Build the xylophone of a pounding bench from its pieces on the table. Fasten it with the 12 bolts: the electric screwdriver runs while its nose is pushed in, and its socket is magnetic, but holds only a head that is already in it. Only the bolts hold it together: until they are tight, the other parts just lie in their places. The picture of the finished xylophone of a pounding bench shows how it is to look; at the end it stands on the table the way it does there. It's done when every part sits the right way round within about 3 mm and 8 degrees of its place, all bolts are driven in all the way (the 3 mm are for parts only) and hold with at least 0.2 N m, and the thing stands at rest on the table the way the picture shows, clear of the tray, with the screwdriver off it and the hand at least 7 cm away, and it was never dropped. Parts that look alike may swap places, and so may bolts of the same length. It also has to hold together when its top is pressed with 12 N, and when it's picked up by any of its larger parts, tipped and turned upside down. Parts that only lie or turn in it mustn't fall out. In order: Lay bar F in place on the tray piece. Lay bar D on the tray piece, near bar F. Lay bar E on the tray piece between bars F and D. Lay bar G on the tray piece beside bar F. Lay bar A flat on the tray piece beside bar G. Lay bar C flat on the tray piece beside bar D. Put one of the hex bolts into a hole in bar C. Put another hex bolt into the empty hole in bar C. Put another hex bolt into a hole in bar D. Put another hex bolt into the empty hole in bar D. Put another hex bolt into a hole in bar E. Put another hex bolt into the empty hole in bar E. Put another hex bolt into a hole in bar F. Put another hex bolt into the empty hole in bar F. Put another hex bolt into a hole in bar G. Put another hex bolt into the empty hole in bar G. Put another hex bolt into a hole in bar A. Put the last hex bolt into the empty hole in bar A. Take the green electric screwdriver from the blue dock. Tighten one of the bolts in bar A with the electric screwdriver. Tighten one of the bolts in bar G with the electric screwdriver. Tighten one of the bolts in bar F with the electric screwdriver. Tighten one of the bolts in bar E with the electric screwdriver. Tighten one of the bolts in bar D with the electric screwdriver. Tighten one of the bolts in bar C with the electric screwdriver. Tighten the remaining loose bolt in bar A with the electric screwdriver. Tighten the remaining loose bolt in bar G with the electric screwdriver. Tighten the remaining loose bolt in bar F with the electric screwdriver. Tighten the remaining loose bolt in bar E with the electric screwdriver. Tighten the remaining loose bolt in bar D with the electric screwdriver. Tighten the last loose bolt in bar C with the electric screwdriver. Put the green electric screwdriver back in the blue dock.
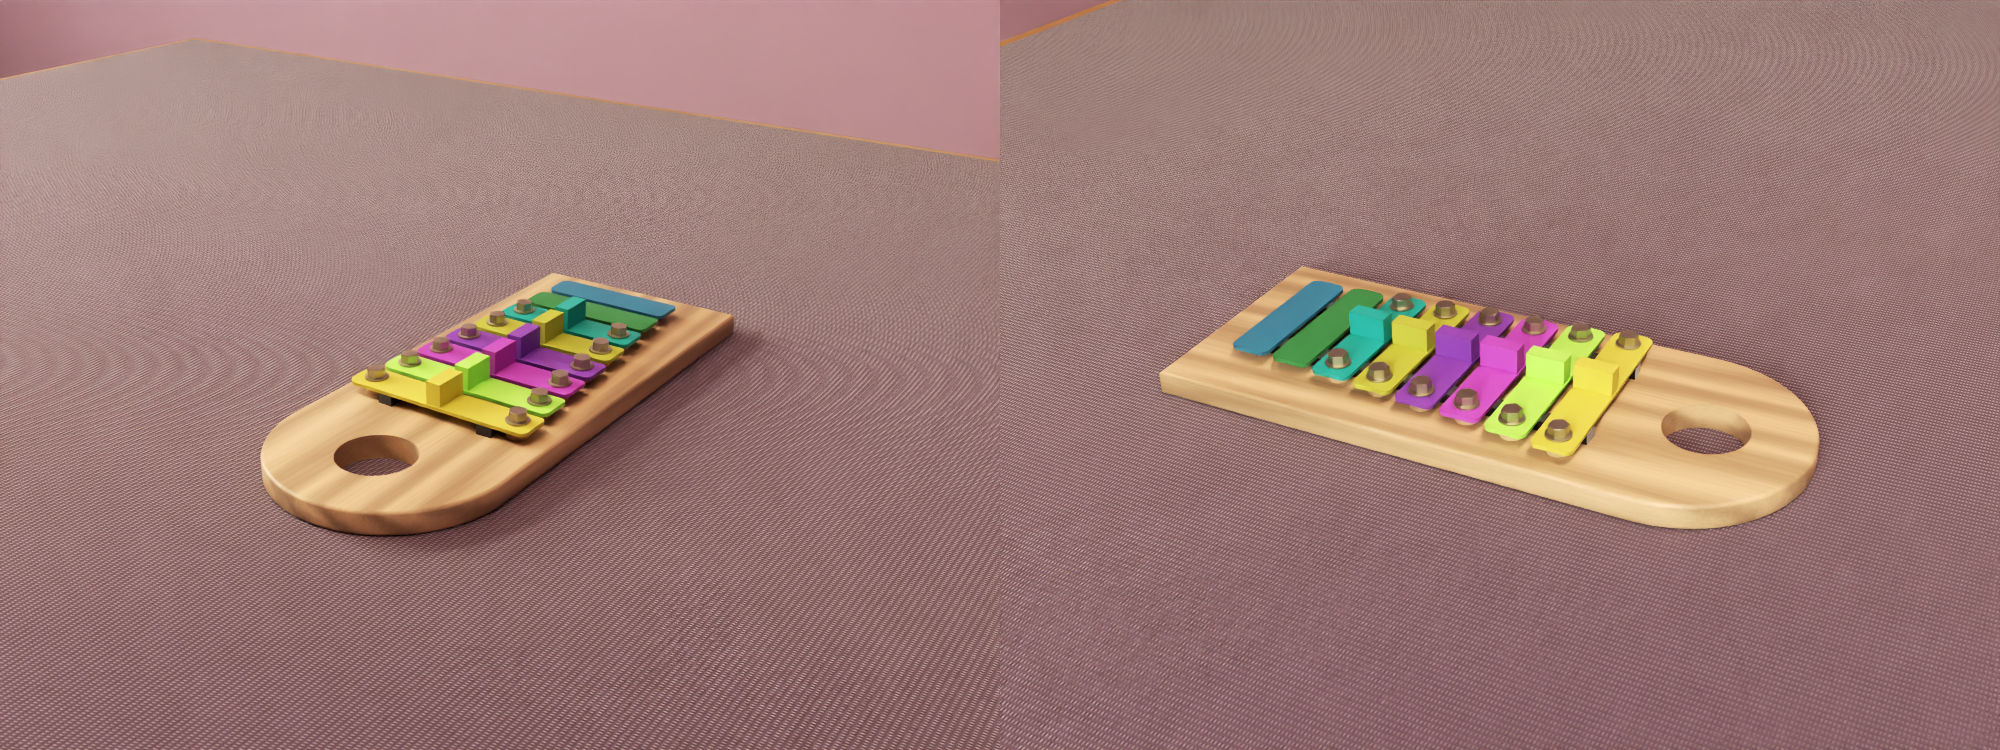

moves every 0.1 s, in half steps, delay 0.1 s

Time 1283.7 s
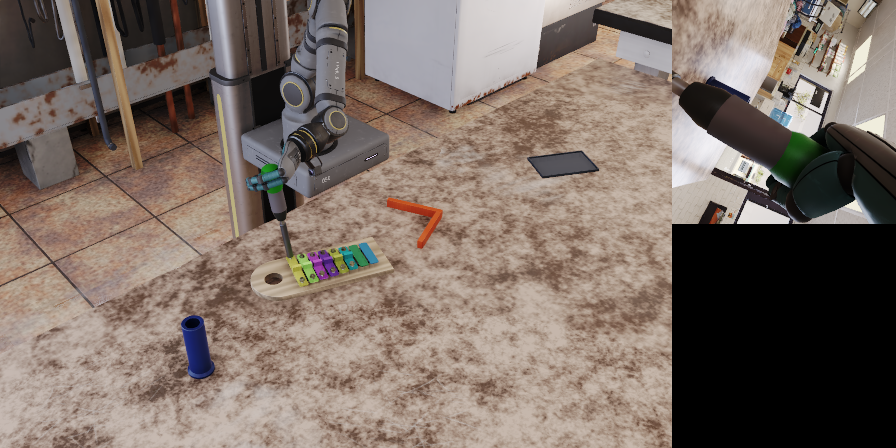C535 R453690552407530477517480403000t512537601i517540603m504536601e491635654

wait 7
R501502498
R501498498
R505496499500500504500
R518494497500500512500
R528496496501500517500
R530500497501498517500
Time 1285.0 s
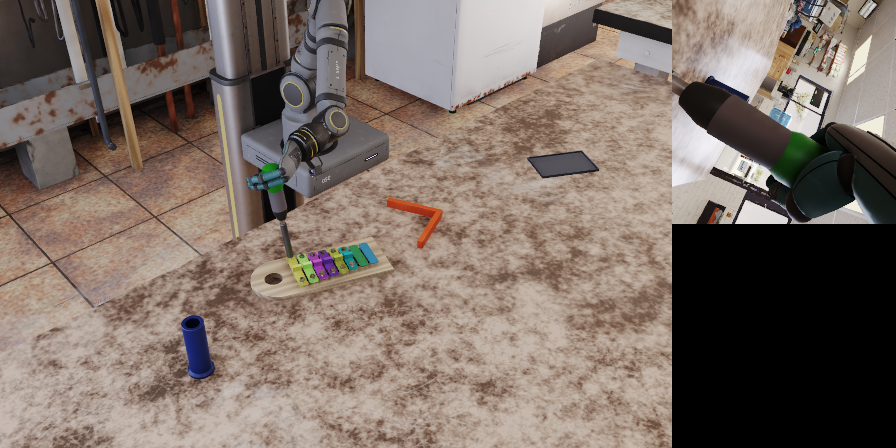C535 R454690552406527477518481403000t512537601i517540603m504536601e493636653

R525504497502500515500
R521506496502500513500
R518506497502500513500
hold
R505506499500500504500
